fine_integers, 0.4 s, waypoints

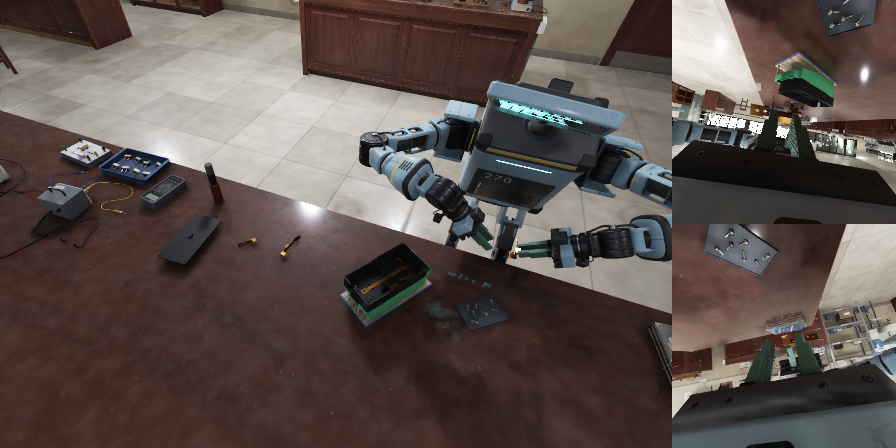R 486 -61 260, 0 79 -62, -100 0 1, 30. L 472 39 251, 0 -84 -54, 100 0 1, 17. Base. Camera 1272 -223 1009, -65 -26 -72, -39 92 1
48551,-6098,25965,-16763,16853,8240,2983,47219,3936,25150,16187,16108,-8744,1720,0,0,0

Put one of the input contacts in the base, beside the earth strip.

48560,-6080,25951,-16745,16880,8266,2983,47207,3936,25162,16188,16104,-8744,0,102,-1256,-72
